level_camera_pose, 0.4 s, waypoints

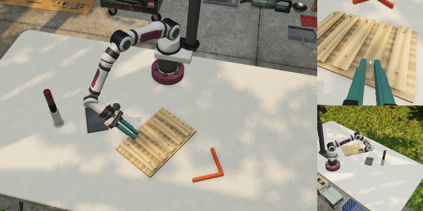R -96 1201 817, 75 58 -32, -42 4 -91, 14. Camera 1241, 1 77 63, 100 -1 0
R476800454575558468458504409014

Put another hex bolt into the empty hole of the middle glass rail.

R475795455573564476461511409014
